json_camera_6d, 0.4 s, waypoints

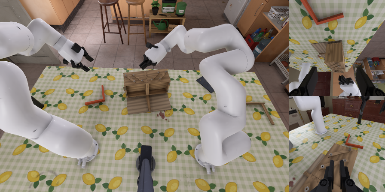R -2 -188 809, -74 67 3, -57 -65 50, 11. L -325 -186 772, 57 47 67, 4 -83 55, 75. Camera 796, 0 -55 -83
{"right": {"position": [-0.002, -0.188, 0.809], "rotation": [-0.353, -0.354, -0.866, -0.569, -0.653, 0.499], "gripper": 0.011}, "left": {"position": [-0.325, -0.186, 0.772], "rotation": [-0.819, 0.288, 0.496, 0.042, -0.833, 0.552], "gripper": 0.075}}

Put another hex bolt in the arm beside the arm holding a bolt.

{"right": {"position": [0.162, -0.202, 0.813], "rotation": [-0.666, -0.151, -0.731, -0.491, -0.648, 0.582], "gripper": 0.011}, "left": {"position": [-0.325, -0.186, 0.772], "rotation": [-0.820, 0.287, 0.496, 0.042, -0.833, 0.552], "gripper": 0.075}}
